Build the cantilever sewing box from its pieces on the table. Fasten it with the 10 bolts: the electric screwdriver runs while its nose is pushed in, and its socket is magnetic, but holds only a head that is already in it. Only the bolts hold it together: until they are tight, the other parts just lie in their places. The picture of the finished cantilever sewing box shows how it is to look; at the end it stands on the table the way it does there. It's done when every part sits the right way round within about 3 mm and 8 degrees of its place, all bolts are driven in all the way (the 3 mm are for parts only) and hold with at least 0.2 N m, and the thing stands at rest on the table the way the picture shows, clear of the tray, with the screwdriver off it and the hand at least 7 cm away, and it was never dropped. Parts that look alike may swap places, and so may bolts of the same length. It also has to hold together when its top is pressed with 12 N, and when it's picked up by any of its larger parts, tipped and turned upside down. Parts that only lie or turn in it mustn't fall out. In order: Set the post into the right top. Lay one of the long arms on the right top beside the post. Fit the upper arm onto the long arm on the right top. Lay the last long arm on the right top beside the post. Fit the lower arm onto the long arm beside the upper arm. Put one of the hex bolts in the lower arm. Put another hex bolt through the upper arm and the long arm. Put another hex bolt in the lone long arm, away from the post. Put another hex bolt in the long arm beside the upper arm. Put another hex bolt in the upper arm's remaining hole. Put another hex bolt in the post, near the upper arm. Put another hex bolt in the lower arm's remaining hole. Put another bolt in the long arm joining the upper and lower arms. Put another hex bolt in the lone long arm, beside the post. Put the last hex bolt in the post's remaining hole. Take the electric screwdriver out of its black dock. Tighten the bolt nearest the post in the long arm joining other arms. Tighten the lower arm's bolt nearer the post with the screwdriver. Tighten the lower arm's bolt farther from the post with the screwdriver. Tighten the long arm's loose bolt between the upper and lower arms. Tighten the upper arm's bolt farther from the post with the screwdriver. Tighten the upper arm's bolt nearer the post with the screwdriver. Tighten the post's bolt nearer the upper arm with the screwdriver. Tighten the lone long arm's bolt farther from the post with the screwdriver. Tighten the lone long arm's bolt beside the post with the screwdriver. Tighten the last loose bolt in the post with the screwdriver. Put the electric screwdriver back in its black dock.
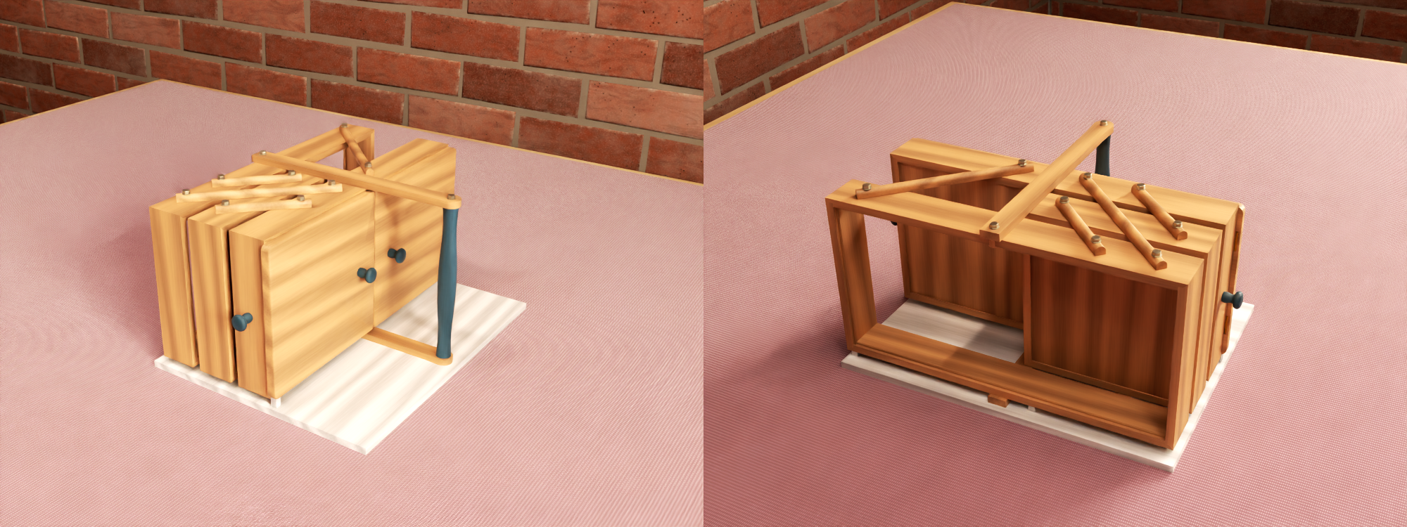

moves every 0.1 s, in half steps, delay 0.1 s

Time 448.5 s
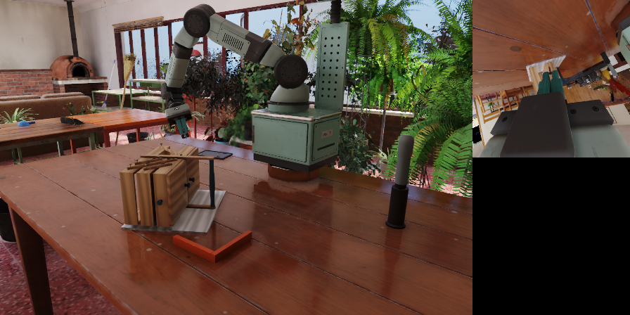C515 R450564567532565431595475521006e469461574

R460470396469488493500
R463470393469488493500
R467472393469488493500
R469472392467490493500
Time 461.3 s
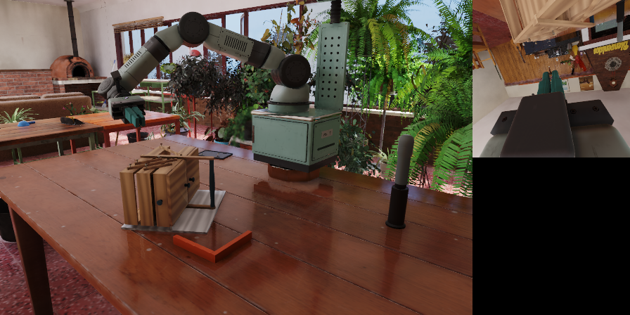C515 R434536482554532423583495556006e466469546

R497482504533500522500
R497484504531500521500
R495486503527500519500
R497486504522500516500
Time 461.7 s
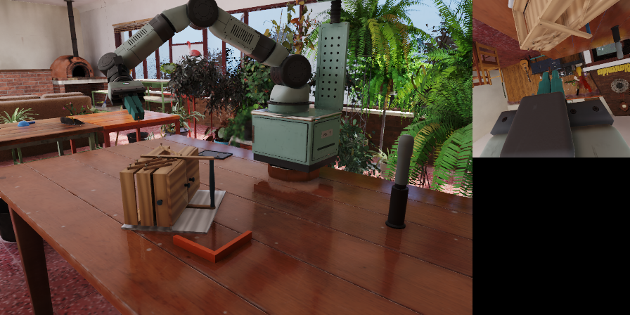C515 R434532483547557433584496555006e473457541

R497488504518500513500
R500492502513498510500
R500492500507498505500
R500494500504500501500
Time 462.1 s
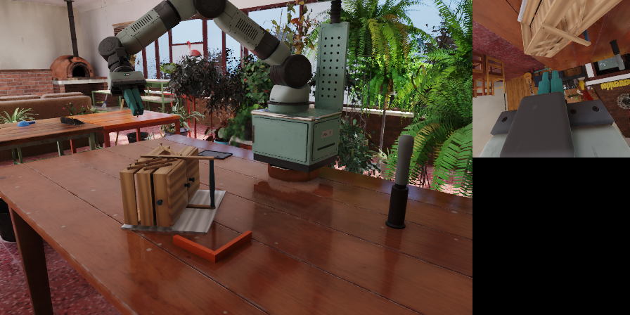C515 R433530483541569441584497555006e478451538

hold
hold
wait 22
R500498500498500500500
R500500500492500497500
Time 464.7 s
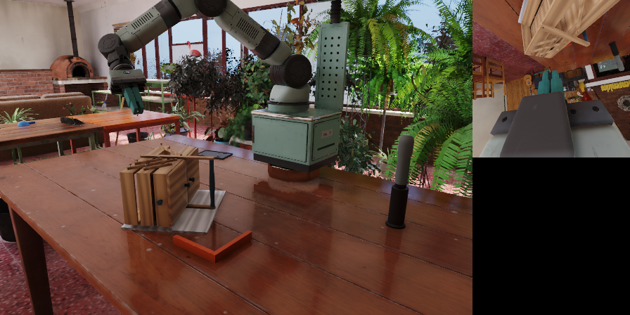C515 R433529483541570442584496555006e479451537

R500506498485500492500
R502514498478498488500
R505516497474498486500
R503518496470498483500
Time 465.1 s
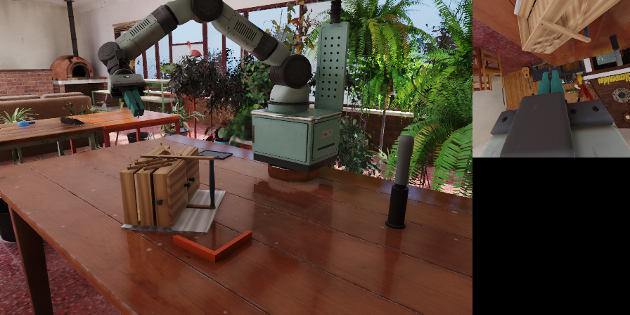C515 R434531483545561435583497556006e476454539

R505520495467498480500
R505522497467498480500
R502522498468500483500
R500524498468500483500
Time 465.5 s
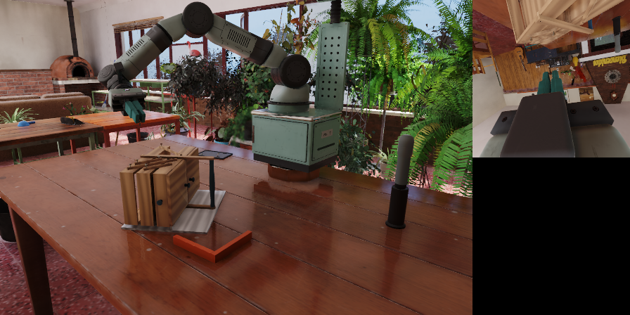C515 R434535482553539425582499557006e468464544

R503526496466500482500
R503530496468498483500
R500532498470500485500
R500538498474500486500
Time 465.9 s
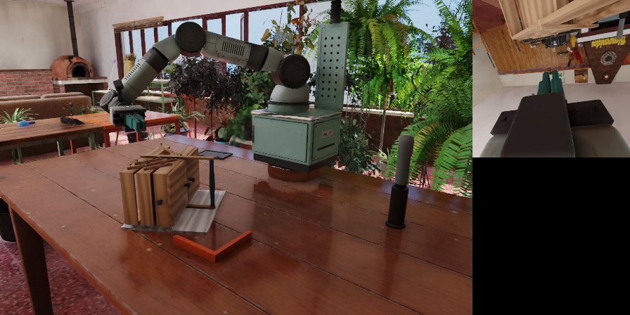C515 R435540482557514419582502558006e462479549

R502544500480500489500
R502546500487500492500
R500540498
R500530500498500500500
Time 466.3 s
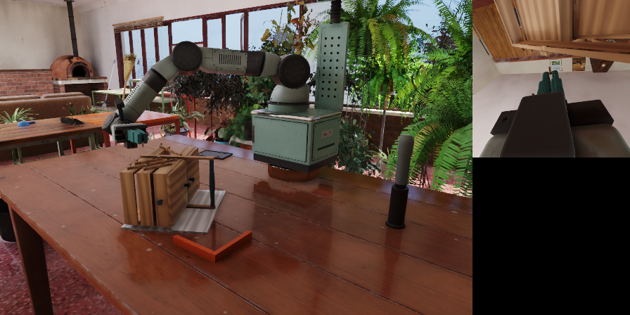C515 R435549481557500418582503557006e459494550

R500522500
R500512500
hold
hold
